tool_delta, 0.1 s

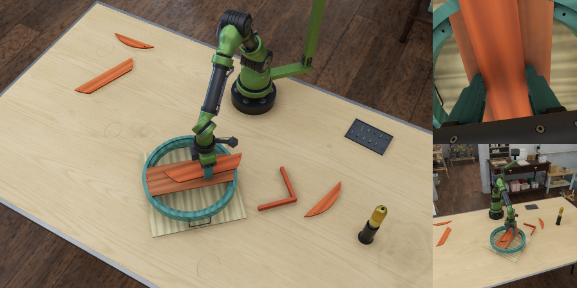R -42 1378 851, 0 100 0, 28 0 -96, 52. Camera 1468, 0 83 56, 100 1 0

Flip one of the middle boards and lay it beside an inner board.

R500500495500500500487
